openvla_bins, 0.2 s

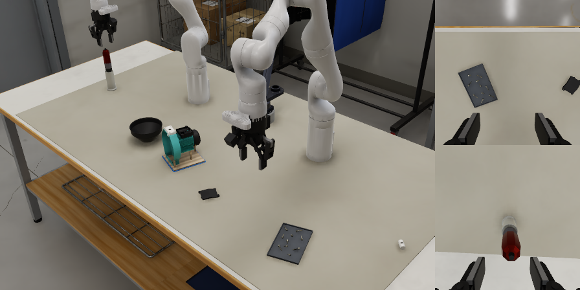R -504 -473 2330, 4 84 54, -67 42 -60, 53. L 98 37 1433, 4 84 54, -70 -36 62, 63. Camera 1095, -4 -84 -54

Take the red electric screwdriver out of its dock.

128 128 128 128 127 128 163 128 128 128 128 128 128 189
